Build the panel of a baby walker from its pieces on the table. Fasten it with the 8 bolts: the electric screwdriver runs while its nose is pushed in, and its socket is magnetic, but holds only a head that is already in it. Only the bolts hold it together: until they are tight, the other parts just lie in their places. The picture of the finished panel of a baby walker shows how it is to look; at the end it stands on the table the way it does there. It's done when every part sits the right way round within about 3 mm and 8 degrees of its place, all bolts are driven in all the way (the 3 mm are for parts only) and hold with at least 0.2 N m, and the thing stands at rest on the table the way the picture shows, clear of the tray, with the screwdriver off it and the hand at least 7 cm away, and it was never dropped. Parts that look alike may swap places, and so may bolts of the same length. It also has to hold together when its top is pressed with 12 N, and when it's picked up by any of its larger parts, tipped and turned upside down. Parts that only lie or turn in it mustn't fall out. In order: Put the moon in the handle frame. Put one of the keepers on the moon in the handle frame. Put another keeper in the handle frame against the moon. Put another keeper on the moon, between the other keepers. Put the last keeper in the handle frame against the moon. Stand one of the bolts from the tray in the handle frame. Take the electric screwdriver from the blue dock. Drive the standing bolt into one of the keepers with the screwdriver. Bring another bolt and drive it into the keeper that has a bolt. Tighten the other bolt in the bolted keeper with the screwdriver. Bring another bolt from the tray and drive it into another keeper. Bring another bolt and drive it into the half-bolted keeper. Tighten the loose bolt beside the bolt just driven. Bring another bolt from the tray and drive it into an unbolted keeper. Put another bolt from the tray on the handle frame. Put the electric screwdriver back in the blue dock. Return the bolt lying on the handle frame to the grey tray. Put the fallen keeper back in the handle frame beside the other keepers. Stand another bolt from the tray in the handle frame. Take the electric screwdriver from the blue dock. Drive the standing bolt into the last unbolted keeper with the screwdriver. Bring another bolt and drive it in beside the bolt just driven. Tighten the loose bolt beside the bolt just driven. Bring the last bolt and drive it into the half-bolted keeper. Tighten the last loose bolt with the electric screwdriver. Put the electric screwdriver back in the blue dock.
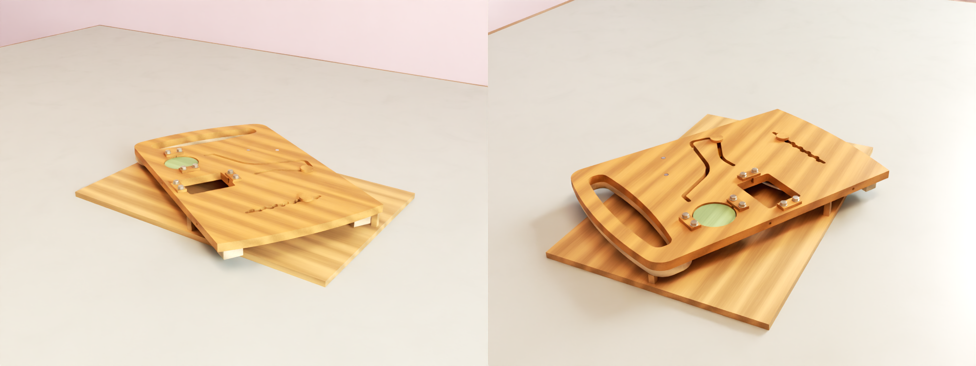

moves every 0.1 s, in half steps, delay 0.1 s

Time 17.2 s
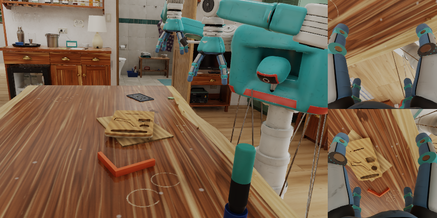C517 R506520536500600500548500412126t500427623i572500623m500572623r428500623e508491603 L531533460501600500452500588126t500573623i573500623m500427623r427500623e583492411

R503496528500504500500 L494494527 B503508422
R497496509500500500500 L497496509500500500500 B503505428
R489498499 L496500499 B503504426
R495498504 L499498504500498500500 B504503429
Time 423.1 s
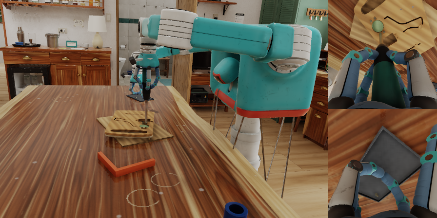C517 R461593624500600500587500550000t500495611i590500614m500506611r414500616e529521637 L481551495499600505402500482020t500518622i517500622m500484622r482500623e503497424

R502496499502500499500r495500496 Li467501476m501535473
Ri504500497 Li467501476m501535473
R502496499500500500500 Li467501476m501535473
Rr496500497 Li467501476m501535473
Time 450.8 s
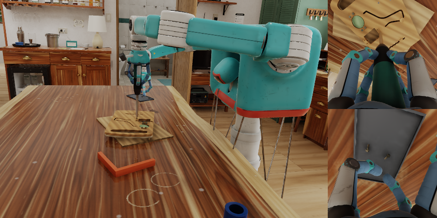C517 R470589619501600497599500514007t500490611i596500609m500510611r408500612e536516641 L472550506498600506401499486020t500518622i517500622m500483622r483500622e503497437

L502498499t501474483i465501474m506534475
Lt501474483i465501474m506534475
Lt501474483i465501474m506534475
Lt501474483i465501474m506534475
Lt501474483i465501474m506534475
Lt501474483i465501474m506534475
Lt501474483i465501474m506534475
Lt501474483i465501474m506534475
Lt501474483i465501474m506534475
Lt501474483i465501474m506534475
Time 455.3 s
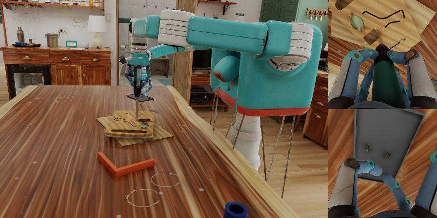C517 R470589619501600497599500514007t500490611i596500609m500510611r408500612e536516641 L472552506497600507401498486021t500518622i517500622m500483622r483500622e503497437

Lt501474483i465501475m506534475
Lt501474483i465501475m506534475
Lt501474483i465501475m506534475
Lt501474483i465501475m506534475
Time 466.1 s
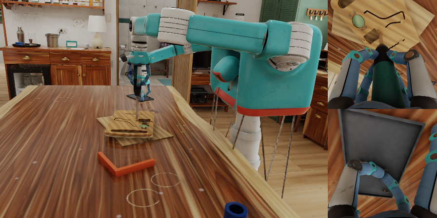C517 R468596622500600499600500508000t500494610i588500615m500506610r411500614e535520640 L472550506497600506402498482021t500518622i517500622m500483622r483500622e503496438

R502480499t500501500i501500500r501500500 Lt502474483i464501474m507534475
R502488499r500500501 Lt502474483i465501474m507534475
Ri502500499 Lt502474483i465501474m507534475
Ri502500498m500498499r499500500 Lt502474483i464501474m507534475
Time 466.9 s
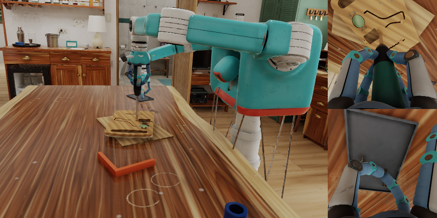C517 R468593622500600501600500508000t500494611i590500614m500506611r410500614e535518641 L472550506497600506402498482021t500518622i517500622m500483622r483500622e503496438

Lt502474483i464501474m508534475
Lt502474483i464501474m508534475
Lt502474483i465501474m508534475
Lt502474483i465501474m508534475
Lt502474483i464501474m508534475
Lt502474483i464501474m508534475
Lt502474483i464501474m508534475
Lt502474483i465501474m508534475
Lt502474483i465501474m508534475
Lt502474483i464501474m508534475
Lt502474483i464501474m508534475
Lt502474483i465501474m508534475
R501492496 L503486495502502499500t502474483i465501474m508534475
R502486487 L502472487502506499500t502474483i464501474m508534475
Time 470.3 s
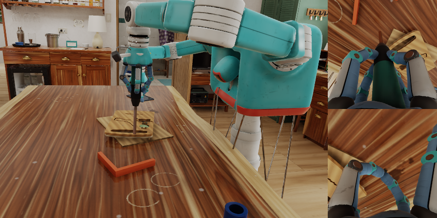C517 R468580558501600501596499529000t500494611i591500613m500506611r409500613e509528619 L476542447497600507401498486021t500517622i518500623m500483623r483500622e519492384

R501496434498494501500 Lt502474483i465501474m508534474
R501496434501494502500 Lt502474483i465501474m508534474
R501498434501494502500 Lt502474483i464501473m508534474
R501498434500492500500 Lt502474483i464501473m508534474
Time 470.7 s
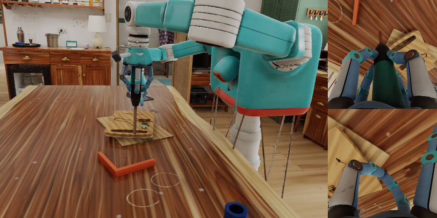C517 R467580543500600500594500533000t500494611i591500613m500506611r409500613e503530608 L476542447497600507401498486021t500517622i518500623m500483623r483500622e519492384

R501498434500492500500 Lt502474483i464501474m508534474
R501498434500494500500 Lt502474483i465501474m508534474
R501498434500494500500 Lt502474483i465501474m508534474
R500498435498494501500 Lt502474483i464501473m508534474r536500467
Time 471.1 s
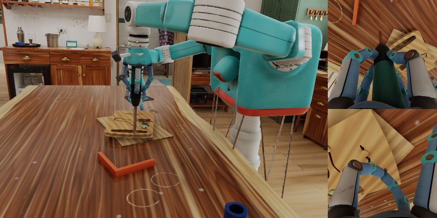C517 R467581529500600501592499538000t500494611i591500613m500506611r409500613e497532596 L476542447497600507401498486021t500517622i518500623m500483623r483500622e519492384

R500498435498494501500m500498498 Lt502474483i464501473m508534474
R499498433500494500500 Lt502474483i464501474m508534474
R499498433501494502500 Lt502474483i465501474m508534474
R500504435501494502500 Lt502474483i464501474m508534474
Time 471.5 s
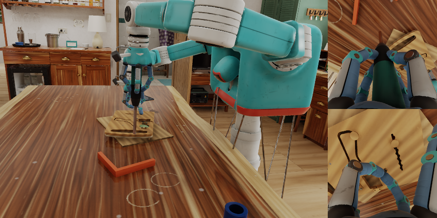C517 R467581514500600501590499543000t500494611i591500613m500506610r409500613e494532583 L476542447497600507401498486021t500517622i518500623m500483623r483500622e519492384

R501508439498494501500m500498499 Lt502474483i464501473m508534474
R500510443498496501500 Lt502474483i464501473m508534474
R502512449500496500500 Lt502474483i464501474m508534474
R503510453 Lt502474483i465501474m508534474
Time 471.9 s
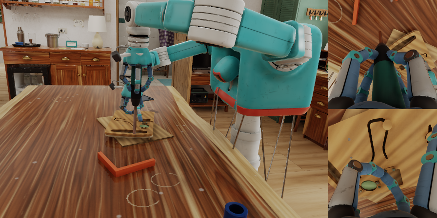C517 R466583501500600500589500546000t500494611i591500613m500506610r409500613e492532570 L476542447497600507401498486021t500517622i518500623m500483623r483500622e519492384

R504508461 Lt502474483i464501473m508534474
R503506472 Lt502474483i464501473m508534474
R504504480499498503500 Lt502474483i464501473m508534474
R504502486 Lt502474483i465501474m508534474
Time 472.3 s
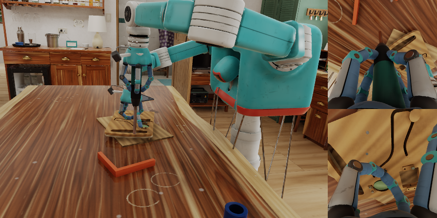C517 R467586493500600500588500547000t500494611i591500613m500505610r409500613e493532561 L476542447497600507401498486021t500517622i518500623m500483623r483500622e519492384

R502500493 Lt502474483i465501474m508534474
R501498497500500500500 Lt502474483i464501473m508534474
Lt502474483i464501473m508534474
Lt502474483i464501473m508534474
Lt502474483m508534474
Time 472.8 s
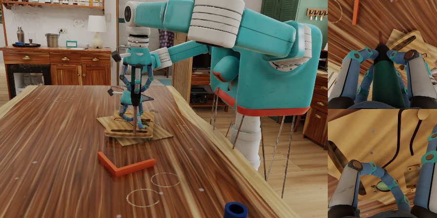C517 R467586491500600500588500548000t500494611i591500613m500506610r409500613e493532559 L476542447497600507401498486021t500517622i518500623m500483623r483500622e519492384

Lt502474483m508534474
Lt502474483m508534474
Lt502474483m509534474
Lt502474483m509534474
Lt502474483m509534474
Lt502474483m509534474
Lt502474483m509534474
Lt502474483m509534474
Lt502474483m509534474r536500468
Lt502474483m509534474
Lt502474483m509535474
Lt502474483m509535474
Rt500501500 Lt502474483m509535474
R503500501 Lt502474483m509535474
R504506501i502500498 Lt502474483m509535474
R504508501m500499499r498500498 Lt502474483m509535474
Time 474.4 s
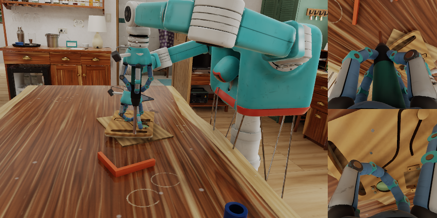C517 R467587492500600500588500548000t500494611i591500613m500505610r409500613e493533559 L476542447497600507401498486021t500517622i518500623m500483623r483500622e519492384

R504506501t500501499i503500498m500499500 Lt502474483m509535474
R503506501r497500498 Lt502474483m509535474
R503504501 Lt502474483m509535474
R502502499i502500498 Lt502474483m509535474
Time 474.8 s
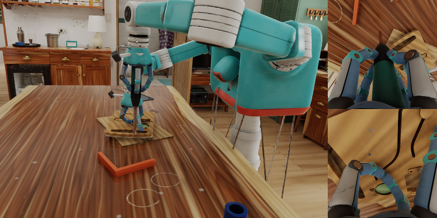C517 R467589492500600500588500548000t500495611i593500612m500505611r408500612e494534559 L476542447497600507401498486021t500517622i518500623m500483623r483500622e519492384

Lt502474483m509535474
Ri499500500 Lt502474483m509535473
R501496502 Lt502474483m509535473
Ri500500501 Lt502474483m509535473
Lt502474483m509535474
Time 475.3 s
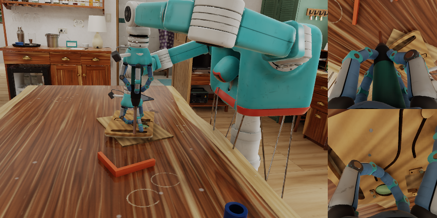C517 R467589492500600500588500548000t500495611i592500612m500505611r406500611e494534559 L476542447497600507401498486021t500517622i518500623m500483623r483500622e519492384

Lt502474483m509535474
Lt502474483m509535473
Lt502474483m509535473
Lt502474483m509535473
Ri500500499m500500499 Lt502474483m509535473
Rt500499500i502500499m500501500r499500499 Lt502475483m509535473r535500468
Rt500497500i503500497m500503501r498500498 Lt502475483m509535473
Rt500497500i504500497m500503501 Lt502475484m509535474
Rr498500498 Lt502475483m509535473
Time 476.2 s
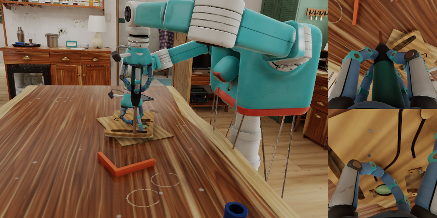C517 R467589492500600500588500548000t500493611i594500610m500506611r405500610e494534559 L476542447497600507401498486021t500517622i518500623m500483623r483500622e519492384

Ri501500499m500502500 Lt502475484m509535474
Lt502474484i461500468m509534474
Lt500474482i465500471m500536470r536500472
Li464500470
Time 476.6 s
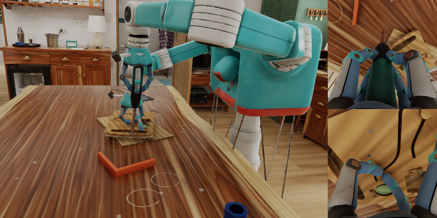C517 R467589492500600500588500548003t500492611i596500609m500509611r404500608e494534559 L476542447497600507401498486019t500516622i518500623m500483623r483500621e519492384

hold
Lm500537468r536500472
Lt500476484
Lm500538468r537500471
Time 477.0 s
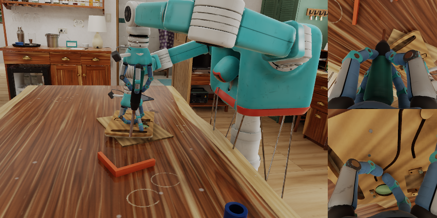C517 R467589492500600500588500548004t500492611i596500608m500509611r404500608e494534559 L476542447497600507401498486018t500515621i517500623m500483623r483500622e520492384

hold
hold
hold
hold
hold
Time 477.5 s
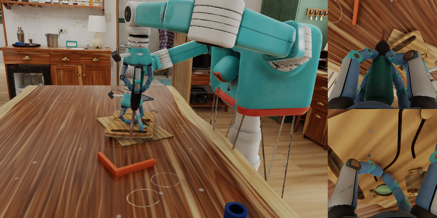C517 R467589492500600500588500548004t500492611i596500608m500509611r404500608e494534559 L476542447497600507401498486018t500515621i518500623m500483623r483500622e519492384

hold
hold
Lr537500470
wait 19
Li464499470
Li464499470r537499470
Li464499470r537499470
Li464499470
Li464499470
Lt500477484i464499470
Li464499470
Li464499470r537499469
Li464499470r537499469
Li464499470r537499469
Li464499470r537499469
Li464499470r537499469
Li464499470r537499469
Li464499470r537499469
Li464499470r537499469
Li464499470r537499469
Li464499470r537499469
Li464499470r537499469
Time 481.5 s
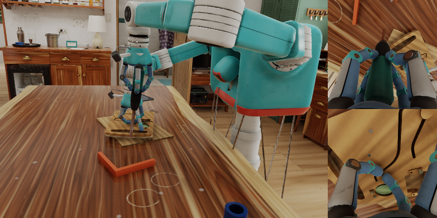C517 R467589492500600500588500548004t500492611i596500608m500509611r404500608e494534559 L476542447497600507401498486018t500515621i518500623m500483623r483500622e519492384

Li464499470r537499469
Li464499470r537499469
Li464499470r537499469
Li464499470r537499469
Li464499470r537499469
Li464499470r537499469
Li464499470r537499469
Li464499470r537499469
Li464499470r537499469
Li464499470r537499469
Li464499470r537499469
Li464499470r537499469
Li464499470r537499469
Li464499470r537499469
Li464499470r537499469
Li464499470r537499469
Li464499470r537499468
Li464499470r537499468
Li464499470r537499468
Li464499470r537499468
Li464499470r537499468
Li464499470r537499468
Li464499470r537499468
Li464499470r537499468
Li464499470r537499468
Li464499470r537499468
Li464499470r537499468
Li464498470r537499468
Li464498470r537499468
Li464498470r537499468
Li464498470r537499468
Li464498470r537499468
Li464498470r537498468
Li464498470r537498468
Li464498470r537498468
Li464498470r537498468
Li464498470r538498468
Li464498470r538498468
Li464498470r538498468
Lt500477485i464498470r538498468
Li464498470r538498468
Li464498470r538498468
Li464498470r538498468
Li464498470r538498468
Li464498470r538498468
Li464498470r538498468
Li464498471r538498468
Li464498471r538498468
Li464498471r538498468
R503490501 Li464498471r538498468
R503480501t500498500m500501500 Li464498471r538498468
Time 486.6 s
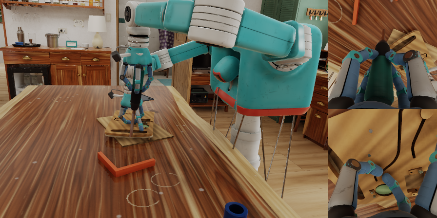C517 R467589492500600500588500548004t500492611i596500608m500509611r404500608e494534559 L476542447497600507401498486019t500515621i518500623m500483623r483500622e519492384

R506474498 Li464498470r537498468
R509470495m500502500 Li464498470r537498468
R509476495 Li464498470r537498468
R507486496 Li464498470r537498468
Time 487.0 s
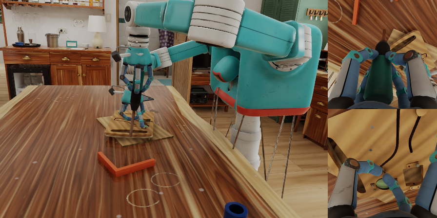C517 R468584491499600500588500548007t500490611i596500608m500510611r404500608e493531559 L476542447497600507401498486019t500515621i518500623m500482624r484500622e519492384

R506492498 Li464498470r537498468
Li464498470r537498468
Li464498470r537498468
Li464498470m501538468r537498468
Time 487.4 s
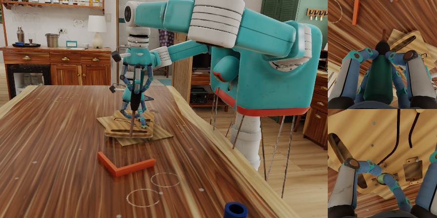C517 R469583491500600500588500548008t500490611i596500608m500511611r404500608e493531559 L476542447497600507401498486019t500515621i518500623m500482624r484500622e519492384

Li464498470m501538468r537498468
Li464498470m501538468r537498468
Li464498470m501538468r537498468
Li464498470m501538468r537498468
Li464498470m501538468r537498468
Li464498470m501538468r537498468
Li464498470m501538468r537498468
Li464498470m501538468r537498468
Li464498470m501538468r537498468
Li464498470m501538468r537498468
Li464498470m501538468r537498468
Li464498470m501538468r537498468
Li464498470m501538468r537498468
Li464498470m501538468r537498468
Li464498470m501538468r537498468
Li464497470m501538468r537498468
Li464497470m501538468r537498468
Li464497470m501538468r537498468
Li464497470m501538468r537498468
Li464497470m501538468r537498468
Li464497470m501538468r537498468
Li464497470m501538468r537498468
Li464497470m501538468r537498468
Li464497470m501538468r537498468
Li464497470m501538468r537498468
Li464497470m501538468r537498468
Li464497470m501538468r537498468
Li464497470m501538468r537498468
Li464497470m501538468r537498468
Li464497470m501538468r537498468
Li464497470m501538468r537498468
Li464497470m501538468r537498468
Li464497470m501538468r537498468
Li464497470m501538468r537498468
Li464497470m501538468r537497468
Li464497470m501538468r537497468
Li464497470m501538468r537497468
Li464497470m501538468r537497468
Li464497470m501538468r537497468
Li464497470m501538468r537497468
Lt500478485i464497470m501538468r537497468
Li464497470m501538468r537497468
Li464497470m501538468r537497468
Li464497470m501538468r537497468
Li464497470m501538468r537497468
Li464497470m501538468r537497468
Li464497470m501538468r537497468
Li464497470m501538468r537497468
Li464497470m501538468r537497468
Li464497470m501538468r537497468
Li464497470m501538468r537497468
Li464497470m501538468r537497468
Li464497470m501538468r537497468
Li464497470m502538468r537497468
Li464497469m502538467r537497468
Li464497469m502538467r537497468
Li464497469m502538467r537497468
Li464497469m502538467r537497468
Li464497469m502538467r537497468
Li464497469m502538467r537497468
Li464497469m502538467r537497468
Li464497469m502538467r537497468
Li464497469m502538467r537497468
Li464497469m502538467r537497468
Li464497469m502538467r537497468
L503492497499500498500i464497469m502538467r537497468
L508480491i464497469m502538467r537497468
L513464481499500496500i464497469m502538467r537497468
L517448469498500494500i464497469m502538467r537497468
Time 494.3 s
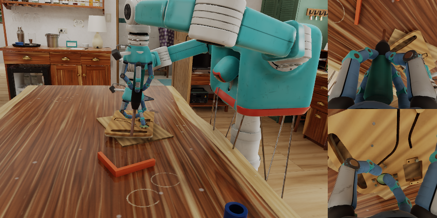C517 R469583491500600500588500548008t500490611i596500608m500511611r404500608e493531559 L477540445498600506401499486019t500515621i518500623m500482623r484500622e520492384

L522438463497500492500i463497469m502538467r537497468
L524434463497500492500i463497469m502538467r537497468
L524436458497500491500i463497469m502538467r537497468
L526442451499502492500i463497469m502538467r537497468
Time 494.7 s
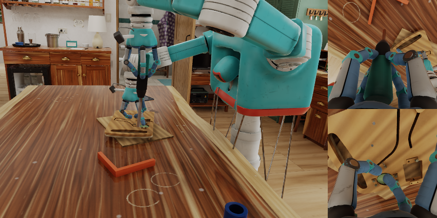C517 R469583491500600500588500548008t500490611i596500608m500511611r404500608e493531559 L481528437504600505401505486019t500515621i518500623m500482623r484500622e524486380

L529452446500502494500i463497469m502538467r537497468
L534466443499500496500i463497469m502538467r537497468
L535478440i463497469m502538467r537497468
L536488436i463497469m502538467r537497468
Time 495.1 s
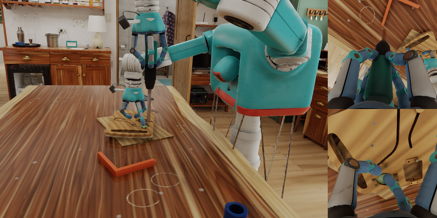C517 R469583491500600500588500548008t500490611i596500608m500511611r404500608e493531559 L487519425508600504401509486019t500515621i518500623m500482623r484500622e532482374

L537494433499500498500t501478486i463497469m502538467r537497468
L537498433i463497469m502538467r537497468
L537498433i463497469m502538467r537497468
L537496433i463497469m502538467r537497468
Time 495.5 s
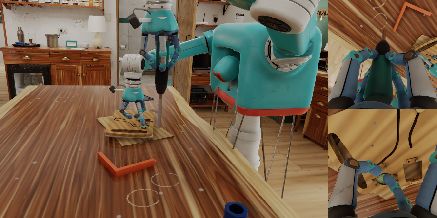C517 R469583491500600500588500548008t500490611i596500608m500511611r404500608e493531559 L495519410509600504401509486019t500515621i518500623m500483623r484500622e544482366

L536496431i463497469m502538467r537497468
L536496431i463497469m502538467r537497468
L537496433i463497469m502538467r537497468
L537494433i463497469m502538467r537497468
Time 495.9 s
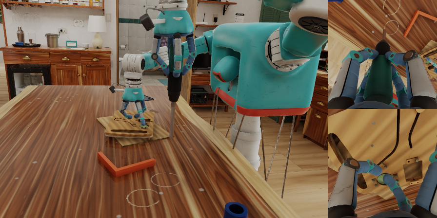C517 R469583491500600500588500548008t500490611i596500608m500511611r404500608e493531559 L503519393509600504401509486018t500515621i518500623m500483623r484500622e562482359

L535494434i463497469m502538467r537497468
L536492436i463497469m502538467r537497468
L538492435i463497469m502538467r537497468
L539494434i463497469m502538467r537497468
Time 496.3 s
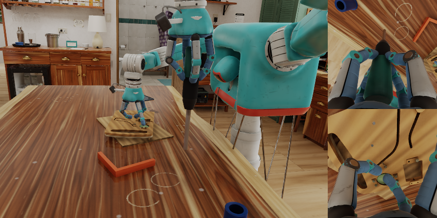C517 R469583491500600500588500548008t500490611i596500608m500511611r404500608e493531559 L510519380509600504401509486018t500515621i518500623m500483623r484500622e571482357

L539496434i463497469m502538468r537497469
L538496435i463497469m502538468r537497469
L535496434i463497469m502538468r537497469
L535498434i463497469m502538468r537497469
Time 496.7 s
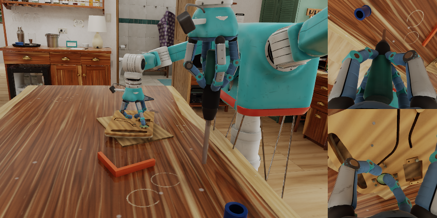C517 R469583491500600500588500548008t500490611i596500608m500511611r404500608e493531559 L518519365509600504401509486018t500515621i518500623m500483623r484500622e583480357

L534500438i463497469m502538468r537497469
L534500443i463497469m502538468r537497469
L533500447i463497469m502538468r537497469
L527500455i463497469m502538468r537497469
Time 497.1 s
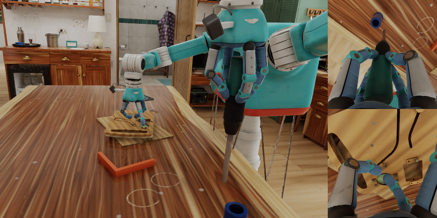C517 R469583491500600500588500548008t500490611i596500608m500511611r404500608e493531559 L526521350509600504401509486018t500515621i518500623m500483623r484500622e593478358

L518498467i463497469m502538468r537497469
L512496479t501478486i463497469m502538468r537497469
L507496489t501478486i463497469m502538468r537497469
Lt501478486i463497469m502538468r537497469
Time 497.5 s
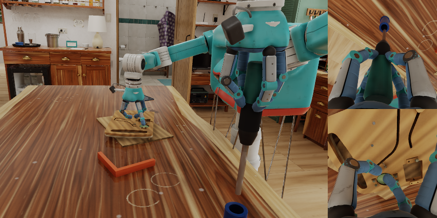C517 R469583491500600500588500548008t500490611i596500608m500511611r404500608e493531559 L529521345509600504401509486019t500515621i518500623m500483623r484500622e594478359

Lt501478486i463497469m502538468r537497469
Lt501478486i463497469m502538468r537497469
Lt501478486i463497469m502538468r537497469
Lt501478486i463497469m502538468r537497469
Lt501478486i463497469m502538468r537497469
Lt501478486i463497469m502538468r537497469
Lt501478486i463497469m502538468r537497469
Lt501478486i463497469m502538468r537497469
Lt501478486i463497469m502538468r537497469
Lt501478486i463497469m502538468r537497469
Lt501478486i463497469m502538468r537497469
Lt501478486i463497469m502538468r537497469
Lt501478486i463497469m502538468r537497469
Lt501478486i463497469m502538468r537497469
Lt501478486i463497469m502538468r537497469
Lt501478486i463497469m502538468r537497469
Lt501478486i463497469m502538468r537497469
Lt501478486i463497469m502538468r537497469
L502500499t501478486i463497469m502538468r537497469
L502510499t501478486i463497469m502538468r537497469
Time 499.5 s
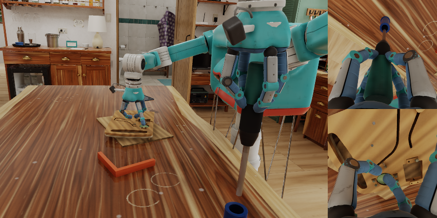C517 R469583491500600500588500548008t500490611i596500608m500511611r404500608e493531559 L529521345509600504401509486019t500515621i518500623m500483623r484500622e594478359

L502524499t501478486i463497469m502538468r537497469
L502538499t501478486i463497469m502538468r537497469e506508498
L503546501t501478486i463497469m502538468r537497469
L501544502t501478486i463497469m502538468r537497469
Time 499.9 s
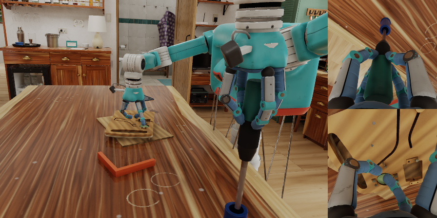C517 R469583491500600500588500548008t500490611i596500608m500511611r404500608e493531559 L529529345509600504401509486019t500515621i518500623m500483623r484500622e595478359

L501544502t501478486i463497469m502538468r537497469
L501546502t501478486i463497469m503538468r537497469
L502546499t501478486i463497469m503538468r537497469
L502546499t501478486i463497469m503538468r537497469
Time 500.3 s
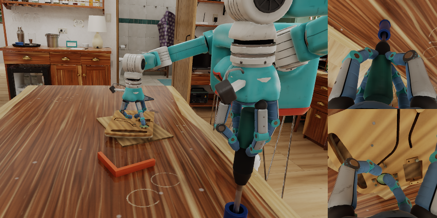C517 R469583491500600500588500548008t500490611i596500608m500511611r404500608e493531559 L528540345509600504401509486019t500515621i518500623m500483623r484500622e595479358

L501544502t501478486i463497469m503538468r537497469
L503540501t501478486i463497469m503538468r537497469
L503532501t501478486i463497469m503538468r537497469
L503520501t501478486i463497469m503538468r537497469
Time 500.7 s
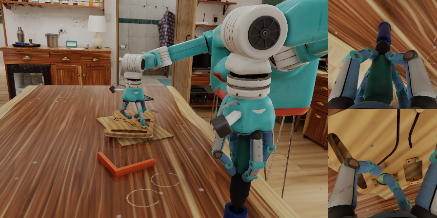C517 R469583491500600500588500548008t500490611i596500608m500511611r404500608e493531559 L529551345509600504401509486019t500515621i518500623m500483623r484500622e593480358

L502508499t501478486i463497468m503538468r537497469
Lt501478486i463497468m503538468r537497469
Lt501478486i463497468m503538468r537497469
Lt501478486i463497468m503538468r537497469
Lt501478486i463497468m503538468r537497469
Lt501478486i463497468m503538468r537497469
Lt501478486i463497468m503538468r537497469
